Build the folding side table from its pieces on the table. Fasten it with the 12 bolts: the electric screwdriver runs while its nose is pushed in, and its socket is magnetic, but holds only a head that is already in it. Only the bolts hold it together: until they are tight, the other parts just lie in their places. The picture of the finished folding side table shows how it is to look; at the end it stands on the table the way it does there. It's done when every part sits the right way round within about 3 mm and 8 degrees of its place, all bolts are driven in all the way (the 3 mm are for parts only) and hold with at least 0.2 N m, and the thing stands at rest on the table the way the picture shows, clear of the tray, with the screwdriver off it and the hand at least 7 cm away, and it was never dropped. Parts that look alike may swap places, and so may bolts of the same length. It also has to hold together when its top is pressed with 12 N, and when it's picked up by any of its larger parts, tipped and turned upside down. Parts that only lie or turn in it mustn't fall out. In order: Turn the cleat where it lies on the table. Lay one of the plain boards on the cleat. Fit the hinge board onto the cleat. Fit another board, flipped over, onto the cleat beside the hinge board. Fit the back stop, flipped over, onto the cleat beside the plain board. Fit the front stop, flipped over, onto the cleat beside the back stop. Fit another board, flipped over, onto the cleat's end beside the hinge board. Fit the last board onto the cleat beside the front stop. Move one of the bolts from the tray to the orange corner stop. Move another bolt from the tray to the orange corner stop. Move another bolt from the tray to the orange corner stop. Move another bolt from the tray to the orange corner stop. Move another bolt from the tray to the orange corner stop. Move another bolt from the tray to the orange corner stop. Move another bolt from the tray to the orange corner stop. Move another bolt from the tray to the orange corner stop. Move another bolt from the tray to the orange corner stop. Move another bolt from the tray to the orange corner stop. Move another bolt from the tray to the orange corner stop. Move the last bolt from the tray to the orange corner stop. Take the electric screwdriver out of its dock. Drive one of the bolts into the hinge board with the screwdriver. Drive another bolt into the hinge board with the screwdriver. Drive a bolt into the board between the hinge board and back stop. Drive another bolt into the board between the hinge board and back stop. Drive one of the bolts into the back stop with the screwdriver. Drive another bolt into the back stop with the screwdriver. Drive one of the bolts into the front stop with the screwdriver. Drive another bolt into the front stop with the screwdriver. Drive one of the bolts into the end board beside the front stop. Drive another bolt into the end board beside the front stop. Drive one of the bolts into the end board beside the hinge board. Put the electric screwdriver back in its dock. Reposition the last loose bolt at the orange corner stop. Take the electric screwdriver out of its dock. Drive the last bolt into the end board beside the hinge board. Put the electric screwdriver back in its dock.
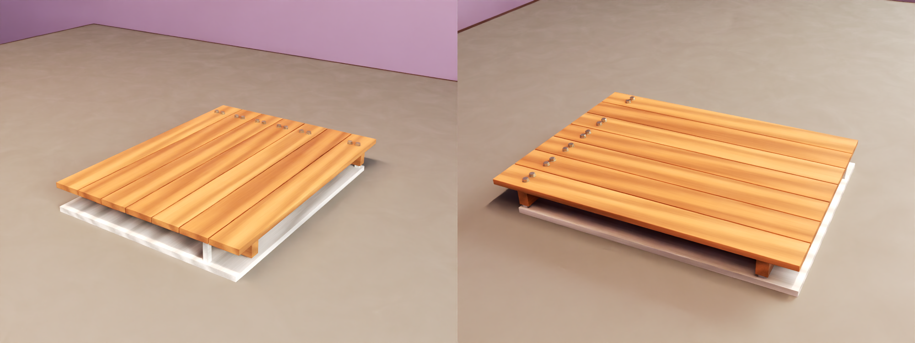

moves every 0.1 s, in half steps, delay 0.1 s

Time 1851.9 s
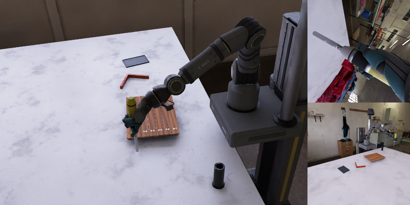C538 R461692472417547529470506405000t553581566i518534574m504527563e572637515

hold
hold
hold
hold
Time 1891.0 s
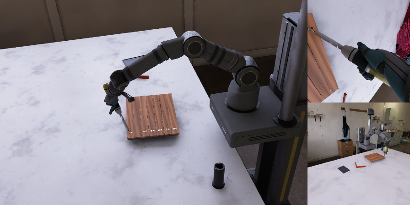C538 R444731554525567570412545488000t554581566i518530570m505523557e526659542

hold
hold
hold
hold
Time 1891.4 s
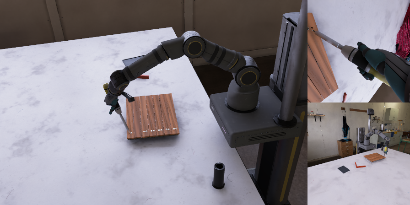C538 R444731554525567570412545488000t554581566i517529570m505523557e526659542

hold
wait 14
R500496500
R500492500
R500486496
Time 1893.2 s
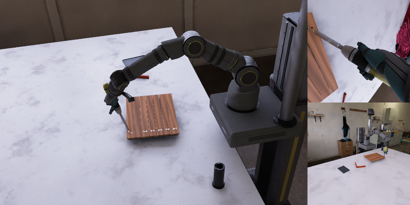C538 R444731554525567570412545488000t554581566i517529570m505523557e526659542

R498482494
R498482494500500500500
R498486496
hold
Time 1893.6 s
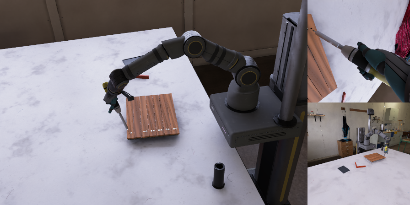C538 R444729554525567570411545488000t554581566i517529570m505523557e527659542

hold
hold
hold
hold
hold
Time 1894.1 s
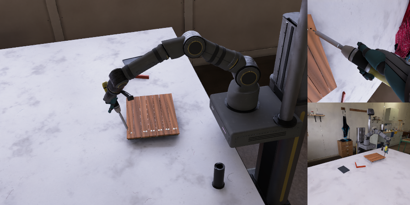C538 R443728553525567570412545488000t554581566i517529570m505523557e527659541

hold
hold
hold
hold
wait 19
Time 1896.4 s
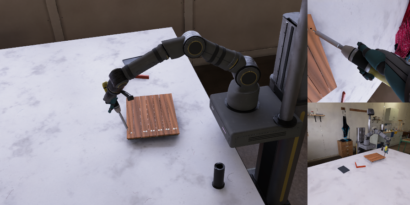C538 R443728553525567570412545488000t554581566i517529570m505523557e527659541

hold
hold
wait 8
R502502496
R505506492
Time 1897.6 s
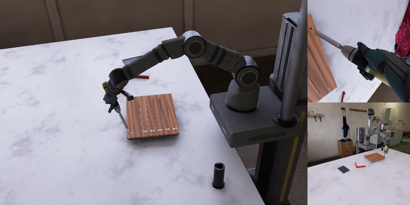C538 R443728553525567570412545488000t554581566i517529570m505523557e527659541

R507510489
R507510491
R504508496
R502506500500500500500
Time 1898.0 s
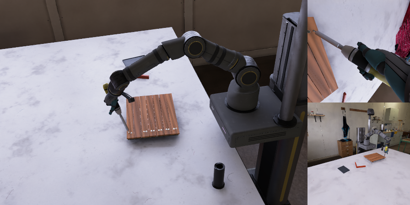C538 R444730552525567570412545488000t554581566i517529570m505523557e527659541

hold
R498502502
R498500502
R496500502
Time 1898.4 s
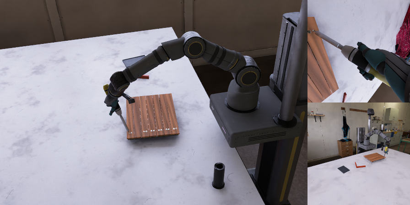C538 R444731552525567570412545488000t554581566i517529570m505523557e526659541

R496500504
R496500504
R496500504
R496500504500500502500
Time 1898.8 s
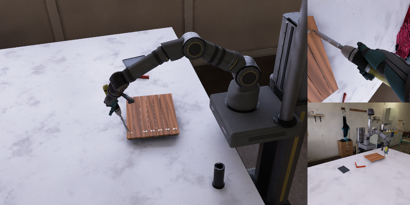C538 R444731553525566570412545488000t554581566i517529570m505523556e526660541

R506494496507500510500
R517484487515500519500
R530476474522500527500
R538474467526500530500
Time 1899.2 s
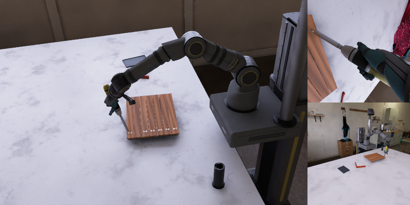C538 R445730551520564574409540491000t555581566i517529569m505523556e529656538

R542476463528500532500
R543478461530500534500
R545482461530500534500
R545484461530500534500
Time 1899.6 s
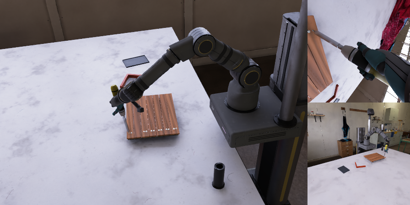C538 R451726546510554583403524496000t555581566i517529569m505523556e535651530

R536488469524500528500
R523492480
hold
R504498498
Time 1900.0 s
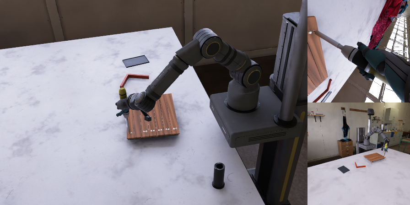C538 R456725542504546589401513497000t555581566i517529569m505523556e538650525

hold
hold
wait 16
R500504502
R500510502
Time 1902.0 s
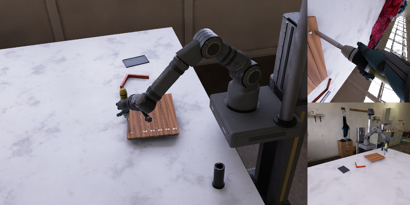C538 R456725542504545589401513498000t555581566i517529569m505523556e538650524

R500514502
R500516500
R500518500
R500514500
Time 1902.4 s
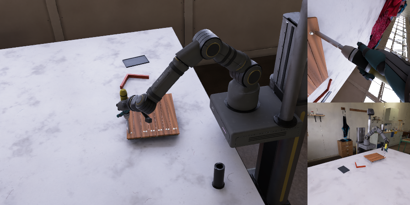C538 R456726542504546589401512498000t554581566i517529569m504523556e538651524

R500508502
hold
hold
R500506500
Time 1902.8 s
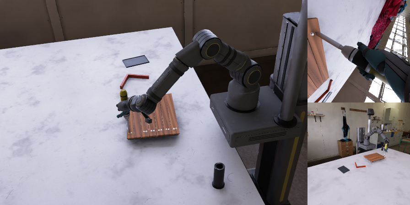C538 R456727542504546589401512498000t554581566i517529569m504523556e538651524

hold
hold
R500508500
hold
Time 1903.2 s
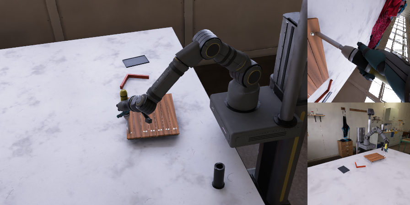C538 R456727542504546589401512498000t554581566i517529569m504523555e538651524

hold
hold
hold
hold
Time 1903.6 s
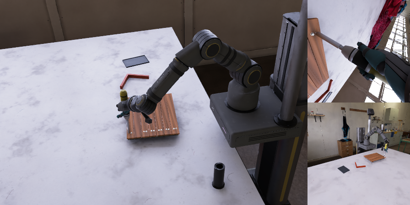C538 R456727542504546589401512498000t554581566i517529569m504523555e538651524

hold
hold
hold
hold
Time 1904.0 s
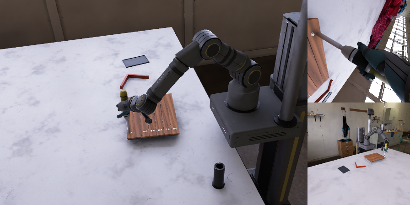C538 R456727542504546589401512498000t554581566i517529569m504523556e538651524

R500508500
hold
hold
hold
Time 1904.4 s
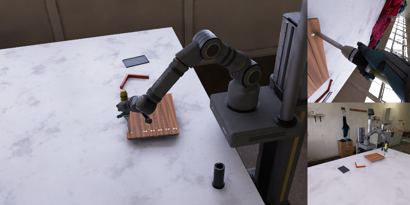C538 R456727542504546589401512498000t554581566i517529569m504523555e537651524

hold
hold
hold
hold
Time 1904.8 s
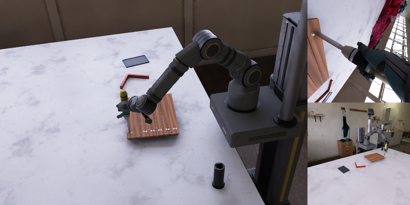C538 R456727542504546589401512498000t554581566i517529569m504523556e537651524

hold
R500508500
hold
hold
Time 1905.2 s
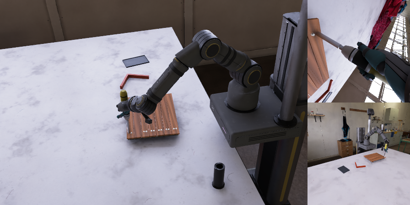C538 R456727542504546589401512498000t554581566i517529569m504523556e537651524

hold
hold
hold
hold
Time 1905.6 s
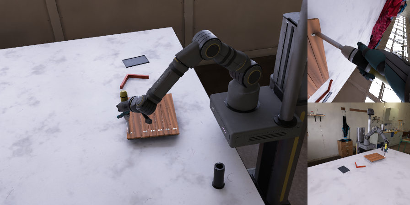C538 R456728542504546589401512498000t554581566i517529569m504523556e537651524

hold
hold
R500508500
hold
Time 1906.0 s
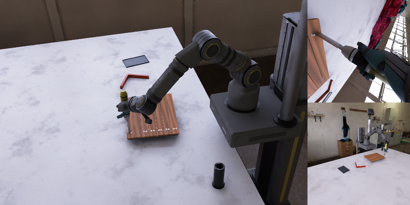C538 R456728542504546589401512498000t554581566i517529569m504523556e537651524

hold
hold
hold
hold
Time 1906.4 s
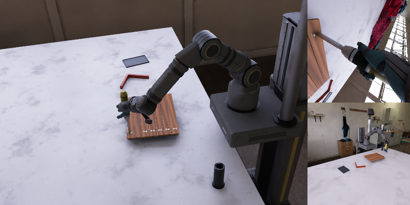C538 R456728542504546589401512498000t554581566i517529569m504523556e537651524

hold
hold
hold
hold
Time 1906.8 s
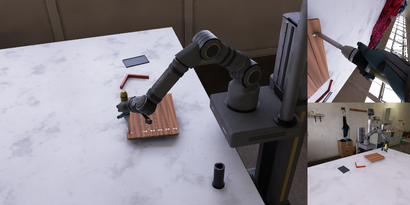C538 R456728542503546589401512497000t555580566i517530570m504523557e537651524

R500504502e517510453
hold
Ri501499492
R500504500
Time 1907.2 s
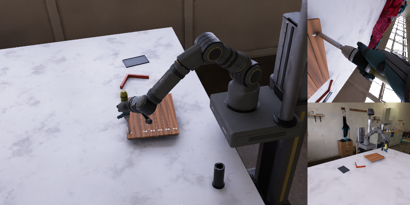C538 R456728542504546589401512498000t555581566i517529569m504523556e539652519

R498508500500500498500
hold
Ri500499492
R500506500502500498500
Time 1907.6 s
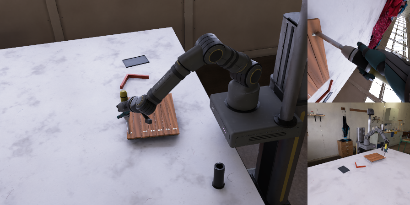C538 R456728542504546588401513498000t555581566i518529569m504523556e540652518

hold
R500508500
hold
hold
R500506500
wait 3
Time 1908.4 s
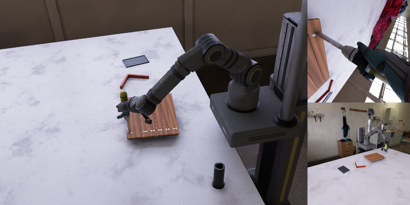C538 R456728542504546589401513498000t555581566i517529569m504523556e539652518

hold
hold
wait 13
R500502500
R502496498502500500500
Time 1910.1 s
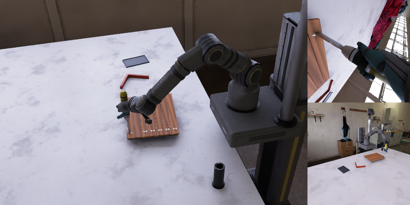C538 R456728542504546589401513498000t555581566i517529569m504523556e539652518

R511494489511500507500
R523496478521500517500e515516459
R530498466530500524500
R533502460534500528500
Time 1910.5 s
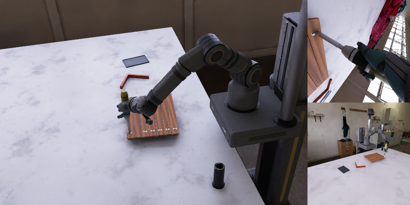C538 R458727540502541591400509499000t555581566i517529569m504523556e541653514

R535502458536500530500
R535506458536500530500
R533508460534500528500
R528508464530500524500
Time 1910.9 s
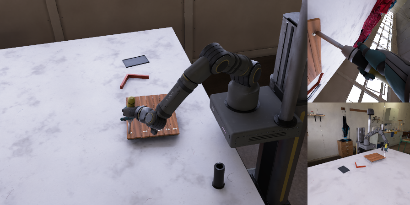C538 R462726535498526596400495499000t555581566i517529569m504523556e543657507

R520506473521500517500
R513500481515500511500
R509492489
R506482494
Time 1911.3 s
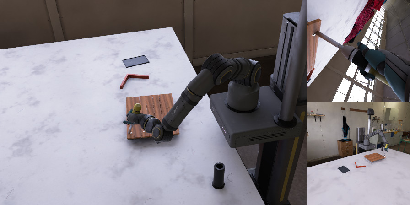C538 R466727530496513599401485498000t555581566i517529569m504523556e545664501

R506472496
R508468495
R506474496
R504484498
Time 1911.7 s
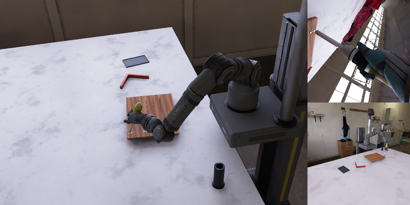C538 R467723529495511599401484497000t555581566i517529569m504523556e546661501

hold
hold
hold
R500498502
hold
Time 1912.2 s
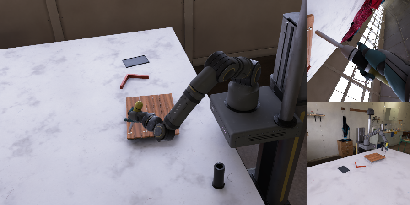C538 R467722529496511599401484497000t555581566i517529569m504523556e547661501

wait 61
Re491496511
Re481492521
Re472490532
hold
Re481494521
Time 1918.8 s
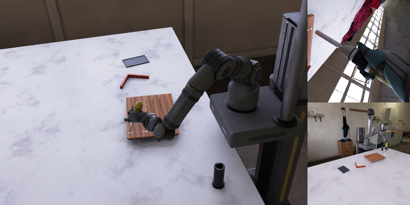C538 R467722529496511599401484497000t555581566i517529569m504523556e544660505

hold
hold
hold
hold
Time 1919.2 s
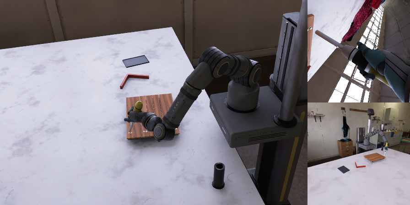C538 R467722529496511599401484497000t555581566i517529569m504523556e543659506

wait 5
R502494500
R504486498
R512470495498498498500
R519448489496496498500
R529428484496494496500
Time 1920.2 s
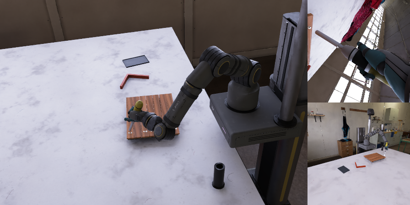C538 R468719528495511599401484497000t555581566i517529569m504523556e544656507

R533416480496492496500
R539416477496490496500
R544424473494488496500
R550434467494488494500
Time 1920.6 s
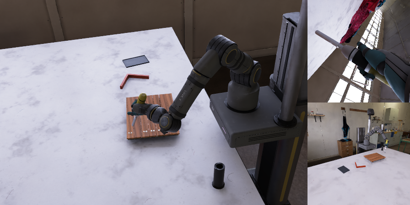C538 R473708525491513599401486493000t555581566i517529569m504523556e552646512

R556448462491486493500
R559458458493486492500
R563468456491484493500
R565472453493484492500
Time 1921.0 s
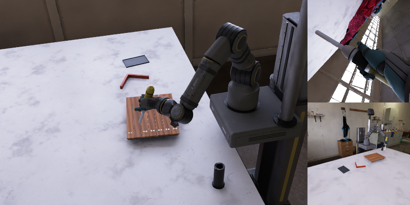C538 R481700518483517597402489485000t555581566i517529569m504523556e560639517

R567474455491482491500
R569476455491482491500
R569478455491480491500
R569480453493480490500
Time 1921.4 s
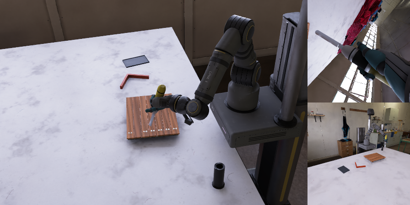C538 R491696511475522594403493476000t555581566i517529569m504523556e567635523

R569482451493480490500
R569486453493480488500
R569490453493480488500
R569494453493480488500
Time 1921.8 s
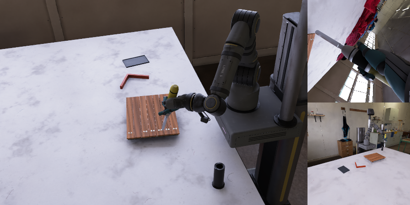C538 R501694504467526591406496467000t555580566i517529569m504523556e571633526

R567496455493480488500
R567496453495478488500
R567492453495478488500
R567490453495478488500
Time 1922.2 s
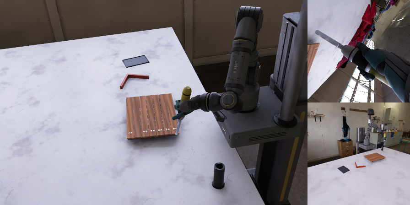C538 R511694496458531586410501456000t555580566i517529569m504523556e575632530

R567484453495478488500
R567482453495478488500
R567482453495478488500
R567486455495476488500
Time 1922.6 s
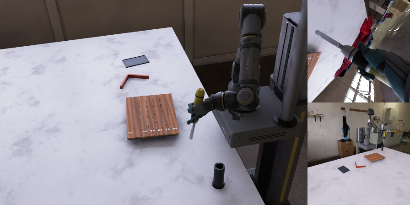C538 R521692489450535579416505445000t555580566i517529569m504523556e578631533

R567492455495476488500
R567498455495476488500
R569508455497476488500
R567516455497476488500
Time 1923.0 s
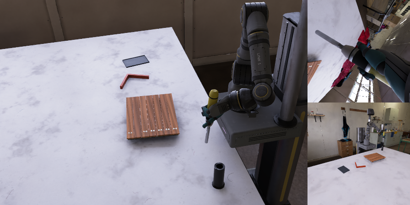C538 R532691481443540572424508435000t555580566i517529569m504523556e580630535

R565526457497476488500
R558532462497478488500
R546536471497482490500
R533536480
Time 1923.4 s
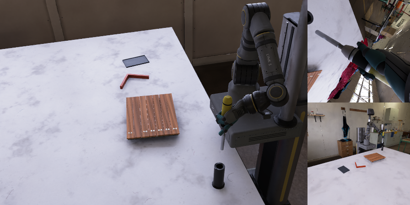C538 R542694474436544564434512426000t555580566i517529569m504523556e581631533

R519530489500494496500
R508522495
hold
hold
